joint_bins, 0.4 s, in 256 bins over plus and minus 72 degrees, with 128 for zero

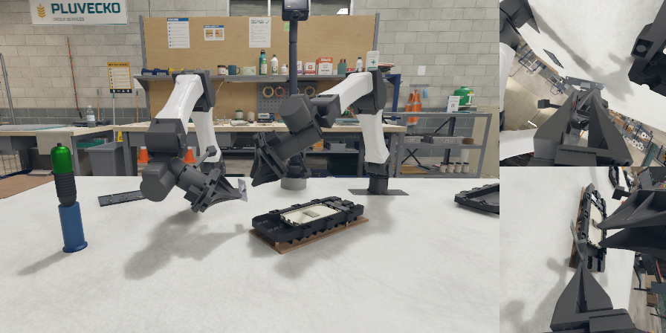R joints -7 28 98 69 34 3, 366 -192 90, -5 84 -54, 32 52 79, 0. L joints 45 32 79 25 47 -3, 343 -147 125, -12 -84 -52, 88 15 -45, 30. Camera 1019 -143 312, -97 -3 -22, -3 100 0

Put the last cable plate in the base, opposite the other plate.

128 128 128 127 127 128 0 128 128 128 128 128 128 103
